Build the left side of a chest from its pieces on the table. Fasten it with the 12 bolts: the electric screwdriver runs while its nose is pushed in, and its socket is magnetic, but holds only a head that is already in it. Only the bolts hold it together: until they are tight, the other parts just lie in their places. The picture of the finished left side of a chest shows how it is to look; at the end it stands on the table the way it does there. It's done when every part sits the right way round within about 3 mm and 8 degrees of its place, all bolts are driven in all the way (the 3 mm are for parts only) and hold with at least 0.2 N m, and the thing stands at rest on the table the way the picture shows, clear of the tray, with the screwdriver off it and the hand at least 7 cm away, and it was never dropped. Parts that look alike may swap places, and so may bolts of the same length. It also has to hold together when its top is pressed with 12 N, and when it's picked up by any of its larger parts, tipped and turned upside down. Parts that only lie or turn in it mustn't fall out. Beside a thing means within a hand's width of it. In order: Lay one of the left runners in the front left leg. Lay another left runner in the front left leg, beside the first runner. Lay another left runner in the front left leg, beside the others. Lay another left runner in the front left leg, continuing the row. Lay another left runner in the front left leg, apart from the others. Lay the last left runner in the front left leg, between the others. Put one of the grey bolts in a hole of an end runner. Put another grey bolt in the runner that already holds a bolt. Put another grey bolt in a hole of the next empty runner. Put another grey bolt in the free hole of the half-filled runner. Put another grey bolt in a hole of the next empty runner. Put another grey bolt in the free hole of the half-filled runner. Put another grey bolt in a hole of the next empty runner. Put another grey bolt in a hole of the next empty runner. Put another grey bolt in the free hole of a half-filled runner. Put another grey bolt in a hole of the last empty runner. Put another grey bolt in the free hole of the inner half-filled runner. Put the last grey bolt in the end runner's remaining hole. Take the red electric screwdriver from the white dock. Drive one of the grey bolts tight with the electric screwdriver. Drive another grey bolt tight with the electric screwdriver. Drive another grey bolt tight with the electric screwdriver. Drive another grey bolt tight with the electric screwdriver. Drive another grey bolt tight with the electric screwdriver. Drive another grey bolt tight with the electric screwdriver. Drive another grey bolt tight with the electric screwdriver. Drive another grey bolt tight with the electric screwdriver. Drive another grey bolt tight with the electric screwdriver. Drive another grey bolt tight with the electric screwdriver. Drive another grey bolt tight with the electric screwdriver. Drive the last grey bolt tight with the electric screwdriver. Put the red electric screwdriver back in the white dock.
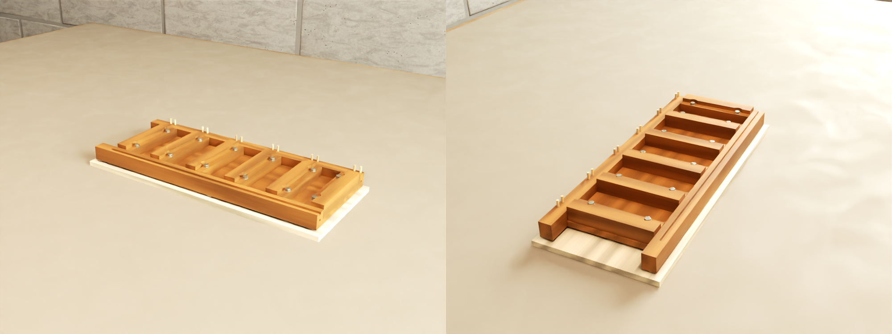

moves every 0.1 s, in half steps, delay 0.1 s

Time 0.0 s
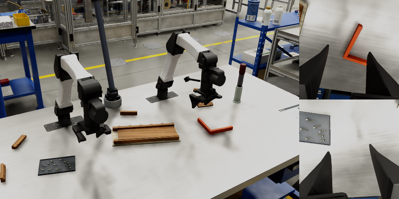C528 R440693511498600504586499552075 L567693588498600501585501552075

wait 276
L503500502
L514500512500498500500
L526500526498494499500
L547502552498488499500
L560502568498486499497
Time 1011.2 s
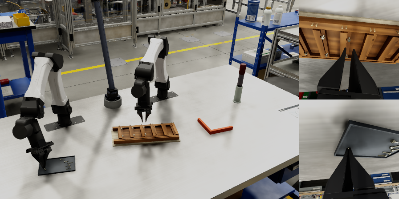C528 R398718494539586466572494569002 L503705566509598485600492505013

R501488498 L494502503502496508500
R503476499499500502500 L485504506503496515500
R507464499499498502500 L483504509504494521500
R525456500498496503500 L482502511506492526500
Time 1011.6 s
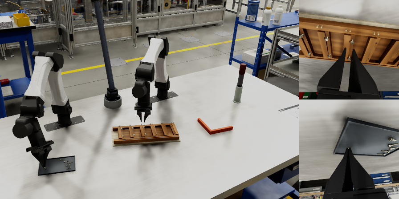C528 R399715495539586467571494570002 L501706567500599487600501507013

R544458504500494504500 L480498512506490526504
R569468520502490505500 L477494512505490528500
R584478531502486508500 L475494511505492528500
R590482539501486507500 L476492510505492528497
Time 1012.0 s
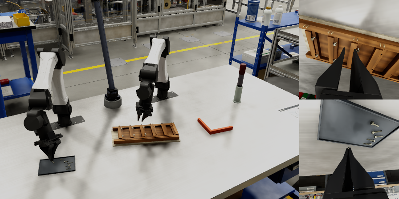C528 R411709497538588470567497575002 L496706570482598492597519514017

R592482545501486507500 L475492507505492528500
R590482553499486506500 L477488508505492528500
R587482558498486508500 L478484506504490530500
R582482562496486507500 L478482506504490530500
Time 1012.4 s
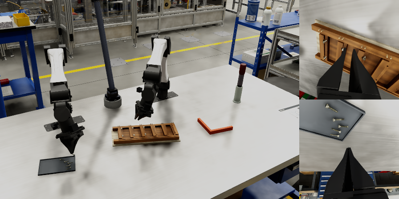C528 R430705507537589473558500581002 L492704572464593495591536520014

R578482565494486506500 L481480505505492528500
R573482571495486504500 L481480505505492528500
R566482574495488504500 L481478505503492527500
R562484581495486502500 L483476506505490528500
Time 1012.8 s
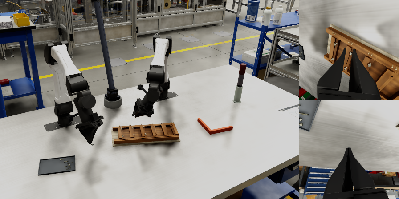C528 R445702520537589473550505587002 L488701573448585497582551526014

R558484588493486501500 L484472505505490528500
R551484589493486501500 L486472504505492528500
R547482588492486498500 L486472504505492528500
R540484592493486496500 L489470503504492530500
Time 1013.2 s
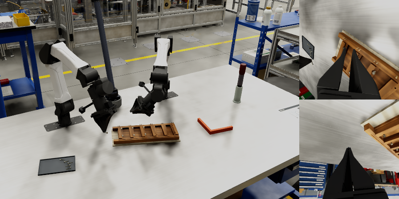C528 R456698537541587473540510591002 L485696574433574498569564533014

R536486596493486496500 L490468501504492530500
R527486598494486494500 L493466501505492528500
R520486599495486493500 L493464501505492528504
R512484601496484491500 L495462502502492529500
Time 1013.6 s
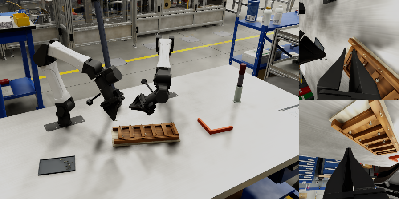C528 R463695556549583474530512595002 L483690575420560497554574540018

R504484603496484491500 L496462503502492529497
R498486598497486489500 L495468502504494525500
R493490590497486489500 L489474499503494523500
R491494569498488492500 L479486500501496514500
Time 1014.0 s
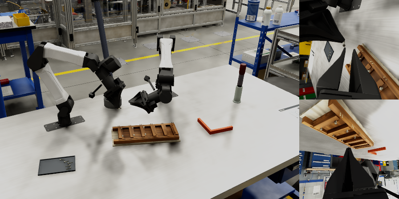C528 R465691576559578479520511597002 L482685576411545495539581544015

R490496547499492493500 L469502498501498507500
R491500525 L464512495
L460516494
L469516494
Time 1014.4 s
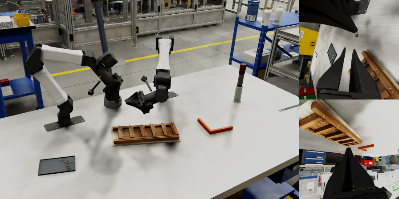C528 R464691582562576481517511598002 L475686575409542495535582544015

L478514494499498497500
L489512496
hold
hold
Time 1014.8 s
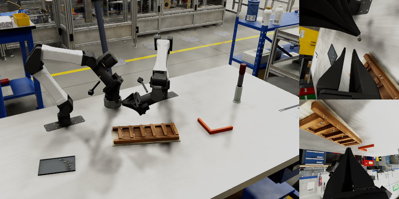C528 R464691582562576481517511598002 L472687574410542494536582544015

L499504502
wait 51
R498500499
hold
hold
hold
hold
hold
hold
hold
hold
hold
hold
hold
hold
hold
hold
hold
hold
hold
hold
hold
hold
hold
hold
hold
hold
hold
hold
hold
hold
hold
hold
hold
hold
hold
hold
hold
hold
hold
hold
hold
hold
hold
hold
hold
hold
hold
hold
hold
hold
hold
hold
L501502503500500500500
L502502505
L498502515
L498504524
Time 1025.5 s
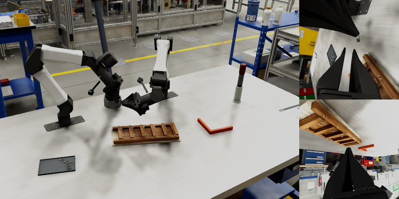C528 R464691582562576481517511598002 L473688575410542494536582545015

L500504525
L498504524
L492504518500500500500
L488506514
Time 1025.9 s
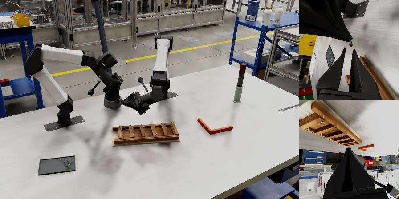C528 R464691582562576481517511598002 L472689580410542494536582544015

L485506506
L489504503499500497500
L493502501
hold
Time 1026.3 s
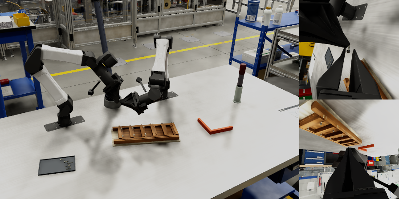C528 R464691582562576481517511598002 L470690581410543494536582545015

hold
L497498501500500500495
hold
L497500501498500499496
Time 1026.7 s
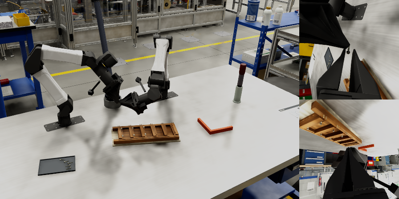C528 R464691582562576481517511598002 L470690581410543495536582545009

hold
hold
L499500502500500500497
hold
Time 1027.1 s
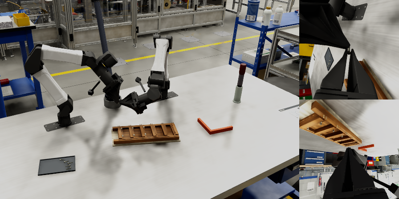C528 R464691582562576481517511598002 L470690581410543494536582545006

hold
hold
hold
L499500502500500500504
hold
L496500503
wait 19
R498500499500500500514
R500500500500500500504
R502498501 L500500500
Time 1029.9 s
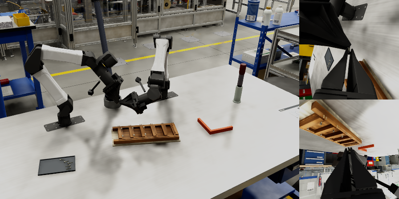C528 R464691582562576481516511598014 L470690581410543494536582545006

R503498499500500500496
hold
R502496501
R499492502
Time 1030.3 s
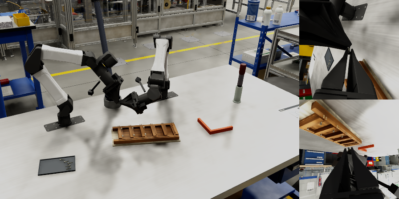C528 R464691582562576481517511598009 L470690581410543494536582545006

R494486503 L500502500
R488480500 L501504498499500497500
R485480487495502504500 L503512486497500489500
R486490464490502513505 L513522468491498479500
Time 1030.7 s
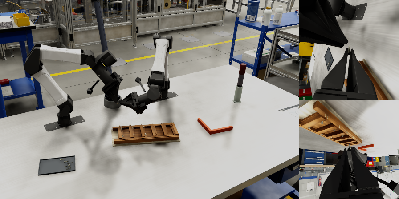C528 R462689581561577480517512598009 L470691580411545494538581544006

R487502438488500525500 L525536452483500465500
R488514411487502532497 L542548438479500451500
R485520397489502535500 L562550434479504440500
R478524393494500536500 L577546440481508436500
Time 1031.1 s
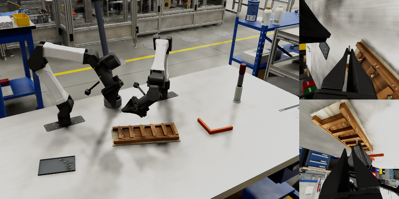C528 R459691565544585472515524596011 L477699568429568485562571533006

R471524396498498536500 L589538449484512434500
R465524400502498533500 L596534456487514433500
R460524404506498531500 L601524463491518435500
R453524409509498528500 L605514469496520438500
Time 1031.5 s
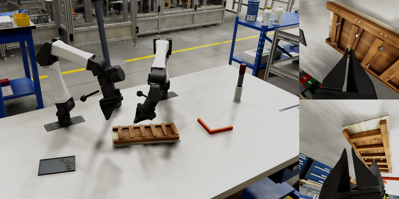C528 R453695545524593472508527596011 L496705558464591481590539520006

R446528412513496526500 L603504476499522440500
R441532416515496522500 L599498483502520444500
R433534419519498520500 L579502490502516455500
R427532422521498516500 L556510495503512470500
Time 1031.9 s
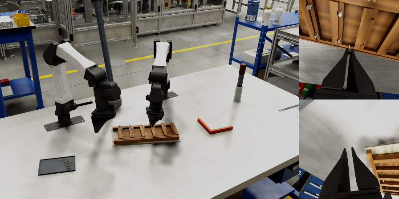C528 R441701528509598482503518598011 L514705554498599483600503508006

R422532426521498512500 L531518497504508484500
R418532433523498508500 L514520496
R415534443523498504500 L504516497
R417532451522498501500 L502508497498500499500
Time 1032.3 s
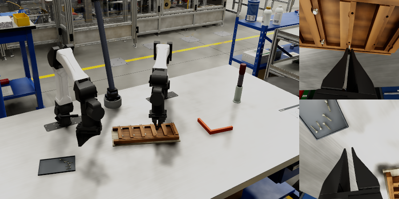C528 R426708514503600496501504600011 L517708553504599485600497504006

R430528465518498501500
R451522477513500498500
R470512488 L503504502
hold
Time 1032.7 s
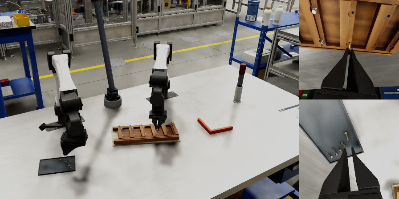C528 R415712509503600505501495600011 L518708553504599484600497504006

hold
hold
R502502501503498499500
hold
hold
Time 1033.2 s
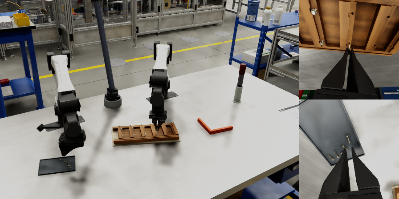C528 R414712509503600505501495600011 L518709553504599485600496504006

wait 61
R500500500501500498503 L503502499500500500500
R496502500500500500500 L501504498502500501500
R490506501500500500496 L499506497503500504500
R485512503 L498508495502500505500
R480512503 L498510495502502505500
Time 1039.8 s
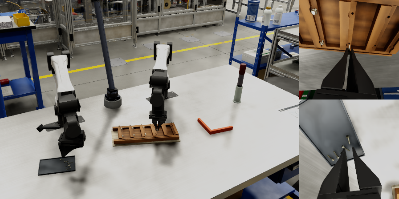C528 R413713509503600505501495600007 L518709553503599485600498505006

R481510501498500499497 L498512495
R487508499 L500512496
R493510501500500500500 L501506498
R498510499 L499502502499500502500
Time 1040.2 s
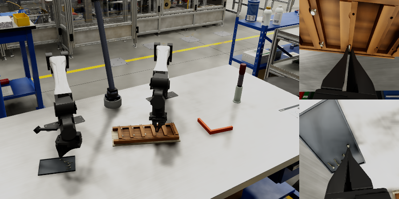C528 R410715509503600505501495600000 L517710553501599486600499504006

R500510500 L498504503499500502500
R499512502 L497504505
R499514502 L498502508
R498512499 L497502510
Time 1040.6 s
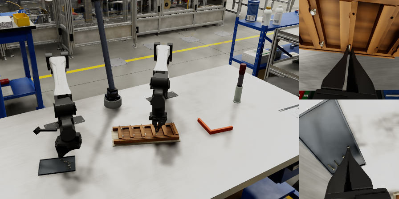C528 R410717510503600505501495600000 L517710553501599485600500504006

R498508495 L499504511
R502506492 L499504511
R504502489498500499500 L495504513503500499500
R504502489 L495504513
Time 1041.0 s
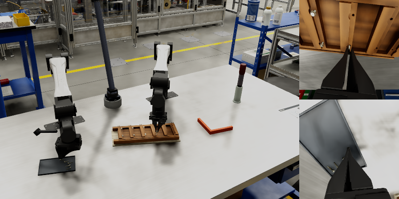C528 R410718509503600505502495600000 L517711553501599484600499504006

L499502511
R500502491500500500500 L499500511503500502500
R500498491 L498500508
R502494492 L500502504506500501500
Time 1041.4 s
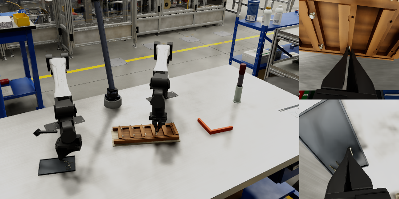C528 R410718508503600505502495600000 L517711554501599484600499504006

R502486497 L499500502
R499484497500500500500 L500502500
R499484497 L501502498
L500504496
